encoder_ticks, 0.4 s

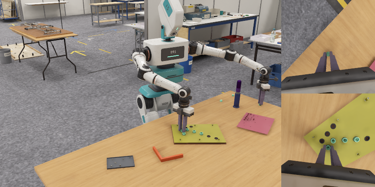R joints 83 22 -99 54 -90 77 -77, 599 -204 29, 0 -2 -100, 94 34 -1, 18. L joints 75 54 -87 40 -89 77 -129, 522 569 22, 0 0 -100, 90 -43 0, 14. Torso joints 333. Base. Camera 1887 -1103 925, -83 40 -38, 44 90 -2
2989,2297,920,2664,1026,2924,1170,18,2898,2660,1062,2507,1038,2925,579,14,333,0,0,2048

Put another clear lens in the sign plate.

2986,2296,920,2661,1027,2920,1168,33,2898,2658,1062,2503,1038,2925,578,0,333,0,0,2048
